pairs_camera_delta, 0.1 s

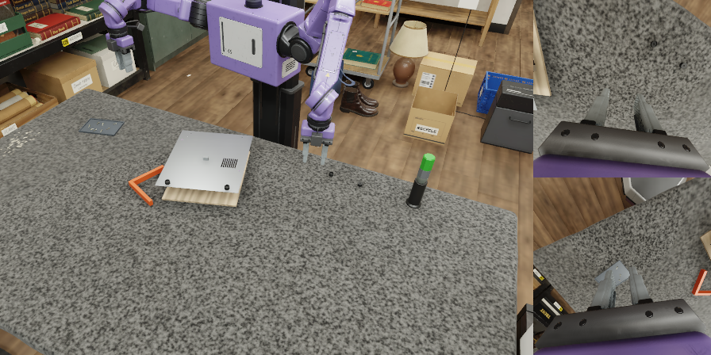R -529 -416 1533, -2 76 65, 80 39 -44, 27. L 147 -60 1264, -2 76 65, 99 13 -11, 44. Base. Camera 919, 1 -76 -65

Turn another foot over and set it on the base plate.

R: position x=+0 y=+0 z=-1 rotation rx=-0.1 ry=-0.1 rz=+0.0 | L: position x=+67 y=+8 z=+11 rotation rx=+0.0 ry=-3.3 rz=-3.4 | base forward=+0 left=+0 turn_left=+0.0
